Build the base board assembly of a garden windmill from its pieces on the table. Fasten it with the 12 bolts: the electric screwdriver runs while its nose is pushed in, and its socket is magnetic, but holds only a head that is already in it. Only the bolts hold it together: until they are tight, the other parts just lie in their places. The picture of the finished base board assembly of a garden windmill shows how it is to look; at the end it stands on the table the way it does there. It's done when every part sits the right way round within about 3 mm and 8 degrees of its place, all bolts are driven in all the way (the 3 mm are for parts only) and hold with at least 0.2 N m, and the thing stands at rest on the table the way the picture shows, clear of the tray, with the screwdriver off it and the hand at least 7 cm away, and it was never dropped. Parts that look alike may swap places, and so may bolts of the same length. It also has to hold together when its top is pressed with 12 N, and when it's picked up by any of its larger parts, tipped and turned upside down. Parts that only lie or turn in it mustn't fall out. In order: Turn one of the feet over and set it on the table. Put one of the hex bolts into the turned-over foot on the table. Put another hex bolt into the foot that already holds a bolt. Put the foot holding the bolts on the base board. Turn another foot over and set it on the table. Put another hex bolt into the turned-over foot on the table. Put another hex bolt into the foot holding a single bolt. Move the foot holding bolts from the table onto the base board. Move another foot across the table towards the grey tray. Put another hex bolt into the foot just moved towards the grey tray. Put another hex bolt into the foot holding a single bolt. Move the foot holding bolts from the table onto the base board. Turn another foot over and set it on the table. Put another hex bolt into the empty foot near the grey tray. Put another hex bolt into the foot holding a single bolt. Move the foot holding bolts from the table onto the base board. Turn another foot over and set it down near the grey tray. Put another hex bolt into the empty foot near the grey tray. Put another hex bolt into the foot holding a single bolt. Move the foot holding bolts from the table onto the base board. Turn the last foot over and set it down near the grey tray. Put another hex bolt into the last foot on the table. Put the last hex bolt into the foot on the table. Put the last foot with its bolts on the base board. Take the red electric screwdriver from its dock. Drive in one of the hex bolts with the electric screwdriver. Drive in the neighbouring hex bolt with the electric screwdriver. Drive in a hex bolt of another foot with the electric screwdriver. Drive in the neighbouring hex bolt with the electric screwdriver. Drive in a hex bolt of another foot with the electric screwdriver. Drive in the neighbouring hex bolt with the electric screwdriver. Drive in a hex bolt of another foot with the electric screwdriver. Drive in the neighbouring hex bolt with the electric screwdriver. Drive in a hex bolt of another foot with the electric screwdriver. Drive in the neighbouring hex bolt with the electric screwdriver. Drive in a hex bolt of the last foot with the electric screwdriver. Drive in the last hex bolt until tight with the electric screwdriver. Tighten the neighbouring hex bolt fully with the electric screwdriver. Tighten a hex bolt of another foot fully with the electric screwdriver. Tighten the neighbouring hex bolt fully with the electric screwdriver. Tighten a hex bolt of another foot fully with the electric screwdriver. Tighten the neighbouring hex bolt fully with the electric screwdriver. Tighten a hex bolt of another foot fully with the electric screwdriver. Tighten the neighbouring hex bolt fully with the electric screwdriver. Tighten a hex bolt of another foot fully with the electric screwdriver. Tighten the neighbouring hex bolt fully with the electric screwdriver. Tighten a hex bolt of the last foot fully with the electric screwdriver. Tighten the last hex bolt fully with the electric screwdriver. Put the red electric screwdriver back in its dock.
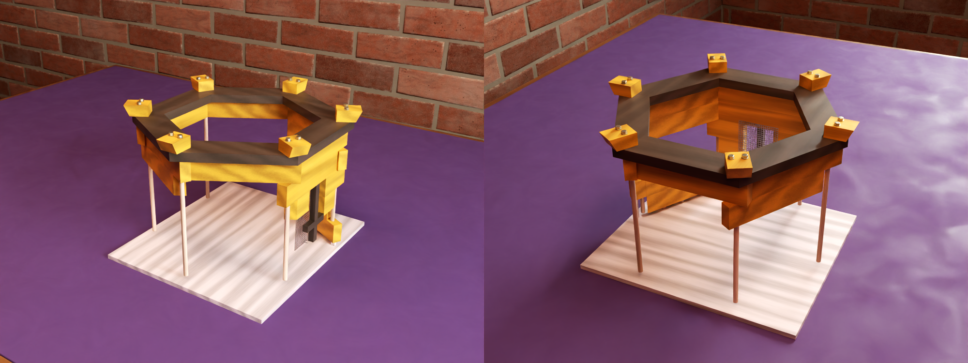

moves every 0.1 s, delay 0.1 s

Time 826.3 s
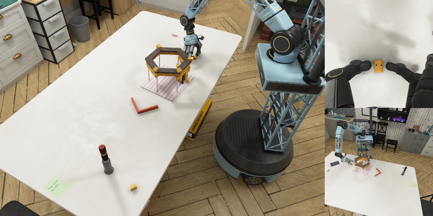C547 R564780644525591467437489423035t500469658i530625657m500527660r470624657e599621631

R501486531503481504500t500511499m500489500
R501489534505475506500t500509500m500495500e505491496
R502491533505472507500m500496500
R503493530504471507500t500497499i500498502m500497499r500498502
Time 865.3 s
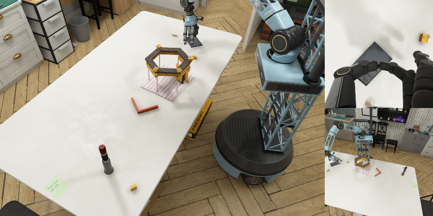C547 R566768691527594478443497418000t500487658i530600674m500509660r470600673e611628646

R499494480489523490500
R498495481489522492500
R498496482488521493500
R498495483488520494500
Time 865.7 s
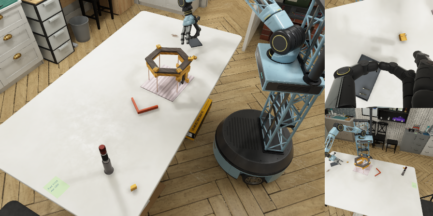C547 R565765682528585456419496441000t500487658i530600674m500509660r470600673e609634648

R499496484488520495500
R500496483488519496500
R501496484488519497500
R500496484488519498500
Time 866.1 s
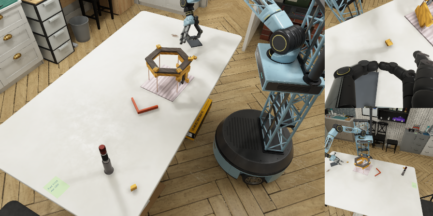C547 R564763674519575436406495467000t500487658i530600674m500509660r470600673e612639652

R500497484488519499500
R500498483488518499500
R500498483488518500500
R501498482488518501500
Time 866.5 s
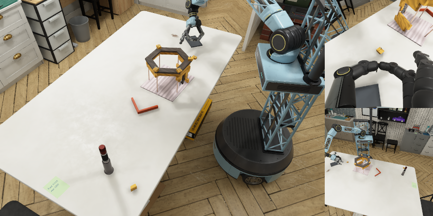C547 R563761667502563422400495493000t500487658i530600674m500509660r470600673e619640657

R501498482489519502500
R500499481489519503500
R500501479489519504500
R501503477489519504500
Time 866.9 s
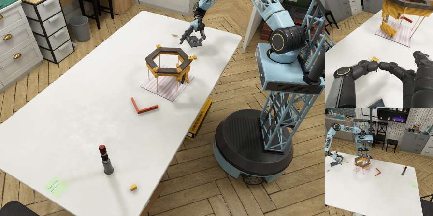C547 R562760659479550416402494520000t500487658i530600674m500509660r470600673e628639661

R501507476489519505500
R501513476489520506500
R501521479490519507500
R502527484491518506500e528530519
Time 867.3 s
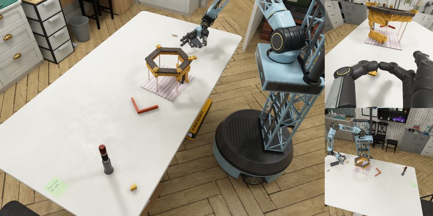C547 R561763649454534418412493547000t500487658i530600674m500509660r470600673e640641666

R501527491494513505500
R501522498497507503500
R501513500499503501500
hold
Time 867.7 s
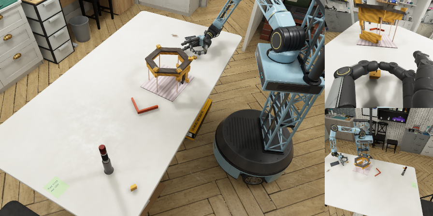C547 R561773645438523425422492563000t500487658i530600674m500509660r470600673e649653672

R500501499
hold
hold
R500500500
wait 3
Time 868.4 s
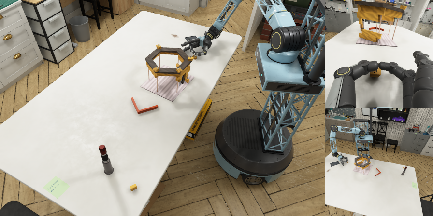C547 R561774645437523426423492563000t500487658i530600674m500509660r470600673e649654672

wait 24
Rm500496498
hold
R500498501t500504497
R500494505501499500500
R501491510502496499500
R501492517504491497500
R500493521506487496500
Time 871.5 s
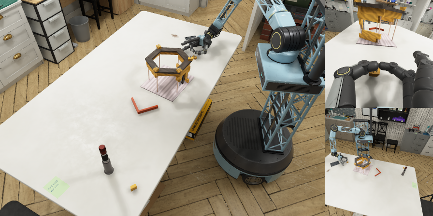C547 R562772648440525424421492560000t500487658i530600674m500510660r470600673e647651671

R500494520507485496500
R499495517507484496500
R499496516508484496500
R499497515508484496500
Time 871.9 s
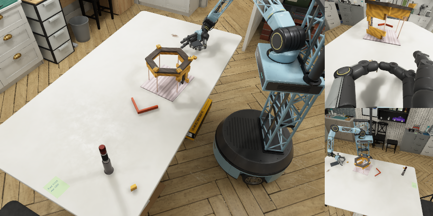C547 R562770655456534417411492544000t500487658i530600674m500510660r470600673e639649668

R500497513508484497500
R499498512508484498500
R499498512508485498500
R499498512508485499500
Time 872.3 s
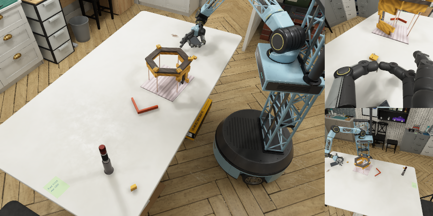C547 R563769662479547414402492519000t500487658i530600674m500510660r470600673e627649664

R500498512508485499500
R499498511508485499500
R499498510509485500500
R499498510509484501500
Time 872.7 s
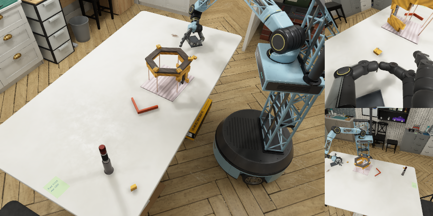C547 R563768666496555417400492500000t500487658i530600674m500510660r470600673e621649661

R500498510508484501500
R500498510508485501500
R500498510508485502500
R500498510508485502500
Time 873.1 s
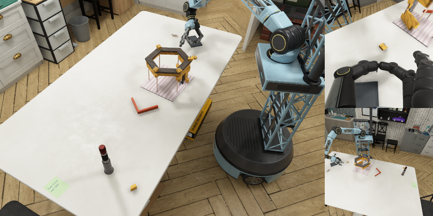C547 R563768671512565425403492478000t500487658i530600674m500510660r470600673e614648658

R500499510508485503500
R499498509508484503500
R500498509508484504500
R500498510509483504500
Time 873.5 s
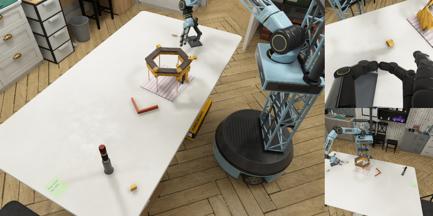C547 R564767676525573437411492456000t500487658i530600674m500510660r470600673e610645654

R501499511508483505500
R501499511508483506500
R501499511508482507500
R501499511508481507500
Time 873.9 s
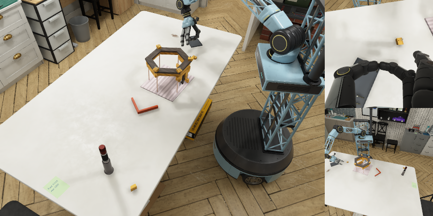C547 R564767681532582452424492435000t500487658i530600674m500510660r470600673e608640650

R501500511507481508500
R501500513507480509500
R502500514506480510500
R501501514506480510500
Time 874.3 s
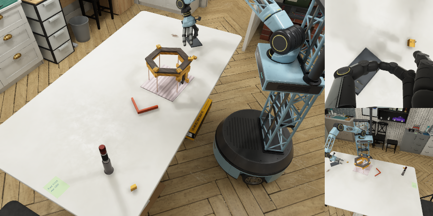C547 R565767686533590470447492416000t500487658i530600674m500510660r470600673e609632647

R502503514505480510500
R502503513504480511500
R503504514503480511500
R502505515502480511500
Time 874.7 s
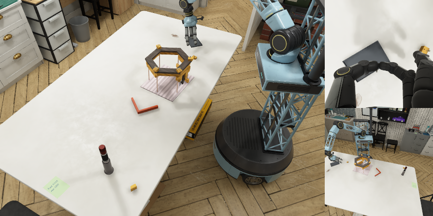C547 R565769692526595486475492404000t500487658i530600674m500510660r470600673e614626646

R502509514501481511500
R503512512501482511500
R503515510500483510500
R501516507499484509500
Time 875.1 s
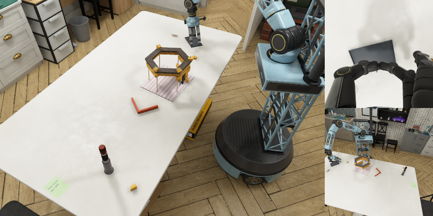C547 R566772698514599493504493400000t500487658i530600674m500510660r470600673e623625650

R501515505499487508500
R501512503499490507500
R501510501499492505500
R501509501499495503500
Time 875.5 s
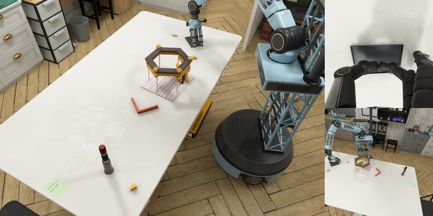C547 R566779701503600494526493404000t500487658i530600674m500510660r470600673e631629656

R500507500
R501504500
R501503500
R501503500
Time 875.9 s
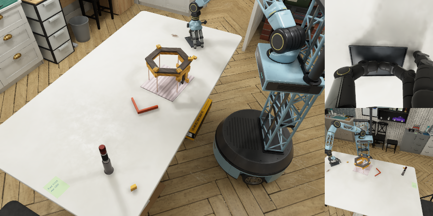C547 R566781701502600493529493405000t500487658i530600674m500510660r470600673e632631658

hold
hold
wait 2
Rt500503498
Rt500501499m500498499
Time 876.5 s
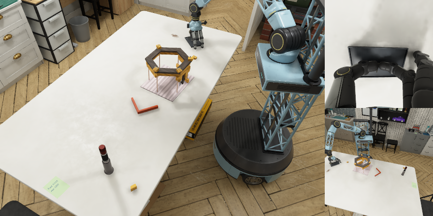C547 R567782701502600493529493405000t500487658i530600674m500510660r470600673e632631658

Rt500499500m500501500
hold
Rt500499500
Rt500498500m500502500
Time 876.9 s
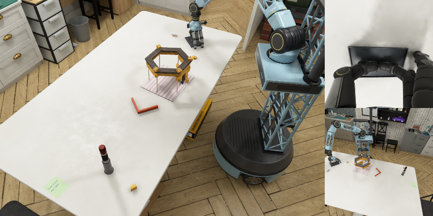C547 R567782701502600493529493405000t500487658i530600674m500510660r470600673e632631658

Rt500497500m500503500
Rt500496500m500504500
Rt500498500
hold
hold
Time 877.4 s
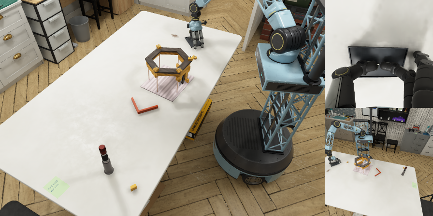C547 R567782701502600493529493405008t500483658i530600674m500514660r470600673e631631658

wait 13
R500498500
R499493499
R498488499501499500500i500504498m500501500r500504498
R495483499502499501500i500514491r500513492
R493482498503500501500i500516490r500519488
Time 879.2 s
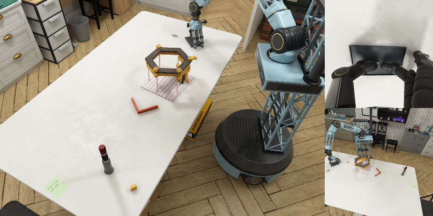C547 R566780701502600494529493405008t500483658i530601674m500515661r470601673e632629657

R492484498i500516489r500518488
R493488498501500500500i500512491r500512491
Ri500508493r500506495
Ri500505496r500504497
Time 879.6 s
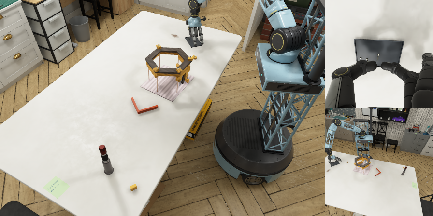C547 R563773700501600497529496404009t500483658i530619662m500515661r470621660e631624654

R500500500i500503497
hold
hold
hold
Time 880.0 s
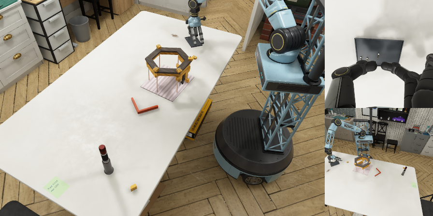C547 R563773700501600497530496405009t500483658i530624657m500515661r470625657e631624654

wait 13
R503504501500502500500
R505509502499504500500
R506513502499506500500
R506514502499508500500
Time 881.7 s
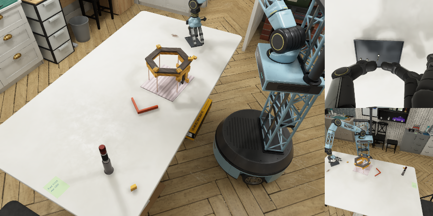C547 R564775700501600496526496404009t500483658i530624657m500515661r470625657e631626655

R504512500499508500500
R503509500499506500500
R502507500499504499500
R501506500
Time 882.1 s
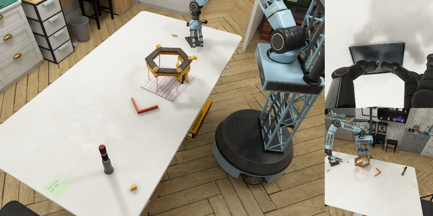C547 R566780701500600494517494402009t500483658i530624657m500515661r470625657e631628656

R499505500500502500500
R499504500
R500502500500501500500
R500502500
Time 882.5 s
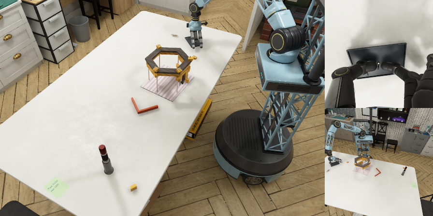C547 R566782701501600494514494401009t500483658i530624657m500515661r470625657e630630656

hold
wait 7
Rm500499499
Rt500504500m500495499
Rt500505500
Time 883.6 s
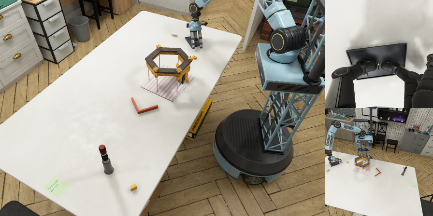C547 R566783701501600494513494401008t500483658i530624657m500515660r470625657e630630657

Rm500495500
Rt500504500m500495500
Rt500504500
Rt500500499i500499501m500498499
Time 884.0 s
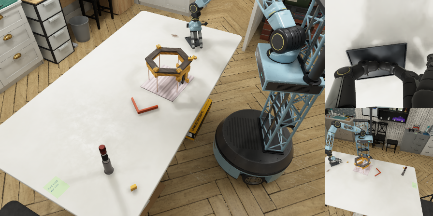C547 R566783701501600494513494401000t500487658i530624657m500510661r470625657e630630657

Rt500500498i500496503m500498497r500496503
Ri500495504r500495505
Rt500502499i500495504m500496498r500494505
Ri500496503m500497499r500493506
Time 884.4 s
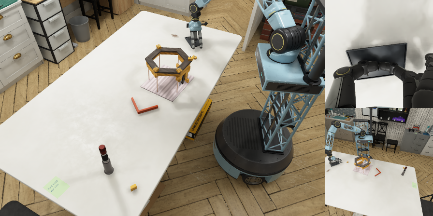C547 R566783701501600494513493401000t500487657i530621660m500510659r470621660e630630657

Ri500496503
Ri500496503r500497503
Ri500497503r500500499
Ri500497503
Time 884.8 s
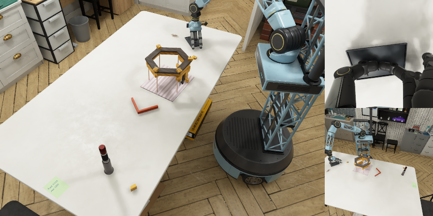C547 R566783701501600494513494401000t500487658i530616663m500510660r470615666e630630657

Ri500496503
R500498500t500503499i500494504m500495498r500504497
R500495500t500503498i500492505r500503498
R500492500i500493505r500502499
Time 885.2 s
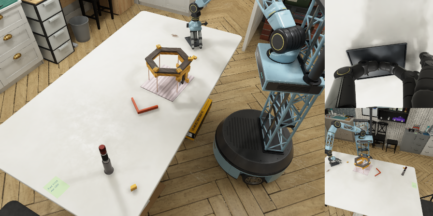C547 R566782701501600494513494401000t500487658i530610668m500510660r470612667e630630656

R500489500i500493504r500499500
R500490500i500494504
R500494499i500495503r500498501
Rr500494504
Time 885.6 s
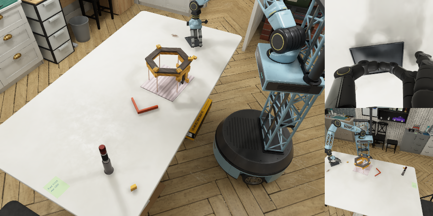C547 R566778701501600494513494401000t500487658i530603672m500510660r470611668e631628655

R500500500i500498501r500493504
hold
Ri500499500
Rm500494497r500496502
hold
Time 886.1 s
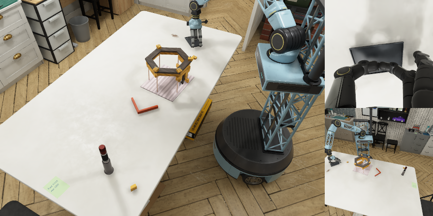C547 R566778701501600494513494401000t500487658i530600674m500510660r470604672e631627655

hold
hold
Rm500495497
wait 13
R500498499
R499494495500502499500
